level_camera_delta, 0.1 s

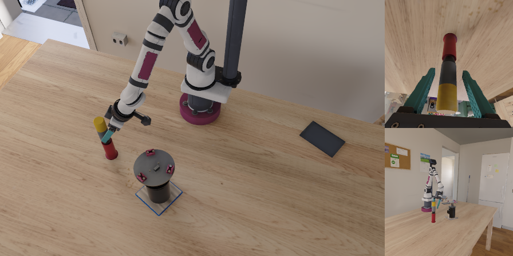R -294 958 665, -49 87 10, -21 -1 -98, 56. Camera 1118, 0 82 58, 100 1 0

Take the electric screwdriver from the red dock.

R486508503500500500500
